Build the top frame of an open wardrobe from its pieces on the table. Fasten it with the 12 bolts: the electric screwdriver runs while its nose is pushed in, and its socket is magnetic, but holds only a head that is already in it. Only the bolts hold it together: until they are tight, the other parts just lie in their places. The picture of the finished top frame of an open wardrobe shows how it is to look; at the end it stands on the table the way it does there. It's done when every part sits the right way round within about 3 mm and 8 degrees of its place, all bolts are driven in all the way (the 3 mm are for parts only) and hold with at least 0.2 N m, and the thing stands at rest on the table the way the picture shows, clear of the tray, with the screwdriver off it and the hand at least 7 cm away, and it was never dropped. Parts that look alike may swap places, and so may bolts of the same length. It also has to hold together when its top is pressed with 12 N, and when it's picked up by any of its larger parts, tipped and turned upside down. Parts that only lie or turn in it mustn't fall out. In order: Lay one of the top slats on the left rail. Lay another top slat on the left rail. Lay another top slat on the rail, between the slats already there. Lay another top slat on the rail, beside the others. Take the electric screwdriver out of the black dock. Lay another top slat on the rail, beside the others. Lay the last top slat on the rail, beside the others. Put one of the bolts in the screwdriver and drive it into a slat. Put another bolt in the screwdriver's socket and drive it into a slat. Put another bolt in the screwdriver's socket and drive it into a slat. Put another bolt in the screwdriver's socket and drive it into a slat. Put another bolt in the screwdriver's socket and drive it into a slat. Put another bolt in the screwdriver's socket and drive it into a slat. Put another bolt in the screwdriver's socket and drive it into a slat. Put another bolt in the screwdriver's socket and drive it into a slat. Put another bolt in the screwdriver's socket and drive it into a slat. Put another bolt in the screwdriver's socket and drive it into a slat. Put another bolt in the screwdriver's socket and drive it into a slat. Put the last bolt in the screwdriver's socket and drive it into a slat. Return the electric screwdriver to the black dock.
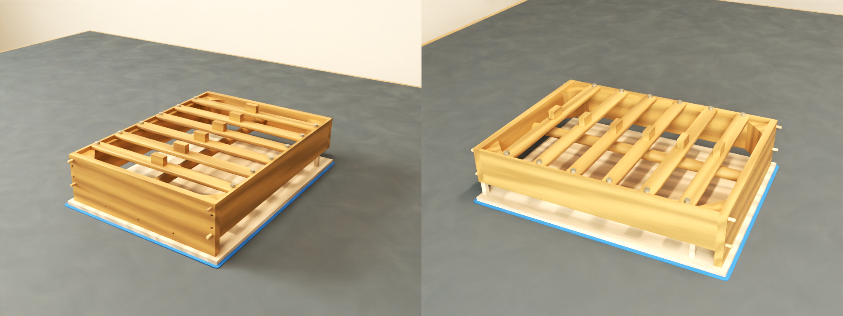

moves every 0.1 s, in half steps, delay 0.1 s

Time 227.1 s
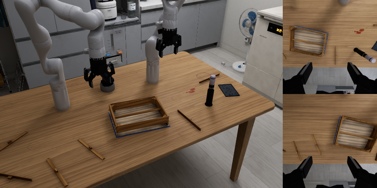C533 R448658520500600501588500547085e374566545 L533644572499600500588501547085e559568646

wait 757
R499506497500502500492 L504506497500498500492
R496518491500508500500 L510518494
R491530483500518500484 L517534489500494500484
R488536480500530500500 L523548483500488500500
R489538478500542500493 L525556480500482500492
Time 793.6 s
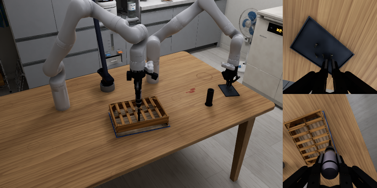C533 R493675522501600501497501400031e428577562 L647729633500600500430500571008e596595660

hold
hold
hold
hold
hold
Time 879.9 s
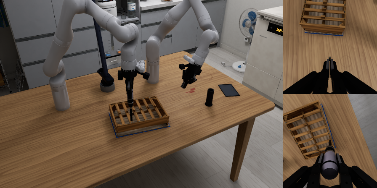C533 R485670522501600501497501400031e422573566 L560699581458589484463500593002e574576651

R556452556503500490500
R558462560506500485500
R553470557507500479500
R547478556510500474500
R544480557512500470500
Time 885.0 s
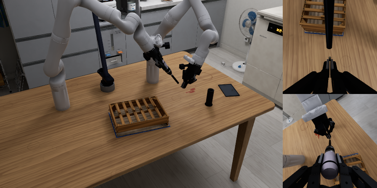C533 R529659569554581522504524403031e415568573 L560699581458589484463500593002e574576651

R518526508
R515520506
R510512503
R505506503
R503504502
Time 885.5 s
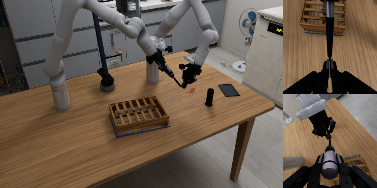C533 R532665571554581522504524403031e419570573 L560699581458589484463500593002e574576651

R503504502
R503504502
R503504502504506500500
R502502501510514503500
R502502501515522506500 L500498500
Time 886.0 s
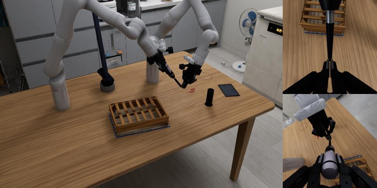C533 R533665571554581523500527404031e420571573 L560699581459589484463500593002e574576651

R499500502518528508500
R499500502521532507500
R500502500521532507500
R502500501520530509500e508504518
R501500503520532509500
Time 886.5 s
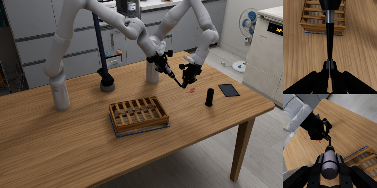C533 R533665571555581522472543414031e421571576 L560699581459590484463500593002e574576651

R501502503521532507500
R502502501520532509500
R502500501522530510500
R502502501523530508500
R500502500521532507500
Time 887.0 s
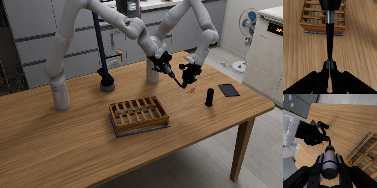C533 R533665571555580523446555437031e421571578 L560699581459590484463500593002e574576651

R501500503520532509500
R501500503520532509500
R502500501521530507500
R503502499523530508500
R502502501520528509500
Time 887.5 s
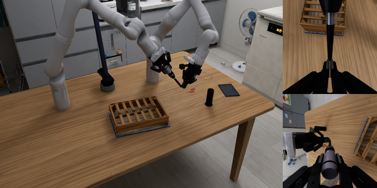C533 R533666571555580522427560467031e422571580 L560699581458589484463500593002e574576651

R501500503511518504500
hold
R500500500502502501500
hold
hold
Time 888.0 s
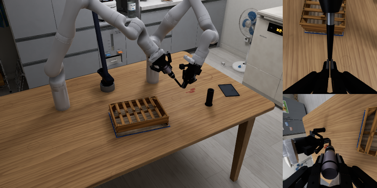C533 R533666572556580522423559477031e422571581 L560699581459590484463500593002e574576651

hold
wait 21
L500500500499500502514
L500500500499500502508
L500500500500500500500
hold
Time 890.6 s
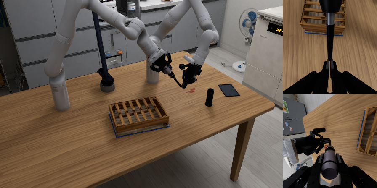C533 R533666572555580522423559477031e422572581 L560699581458589483463500593016e575576651

hold
hold
R497492498 L503496502
R489484496 L511486504
R471478491498498499500 L530480512
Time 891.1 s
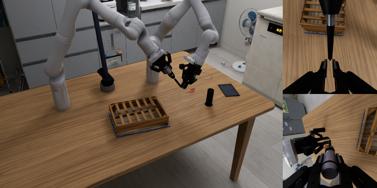C533 R533665572555580522423559477031e421571581 L561698582458589484463500593014e574576652

R448480487497496501500 L554484523503498499500
R427486487494492503500 L576496533505494498500
R417490488488486505500 L587510537506488497500
R414494491483480506500 L596520542510484494500
R415496492478472511500 L597524543514480492500
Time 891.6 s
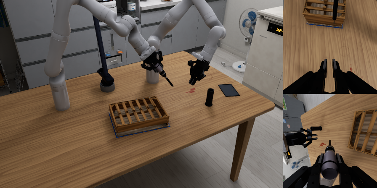C533 R516662569552583520424556467031e407565581 L578697589461591484458498591014e577578656

R421494495474464513500 L596526542515476490500
R429494497471458516500 L595528539516472488500
R431494496471454518500 L597528540517470486500
R432496499473452519500 L594528541517470486500
R432496499474452518500 L593528543515470485495
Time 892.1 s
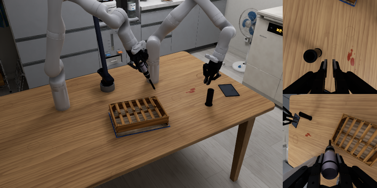C533 R496660567534593514437534430031e398562581 L604704600473596489437491577014e582581654

R432500499476450519500 L594528541513470484500
R432502499478448522500e495498509 L594528541513470484500
R432504499481450522500 L595526539511470483500
R432506499484454521500 L594530541511470483500
R427510496489458519500 L596534542509470484500
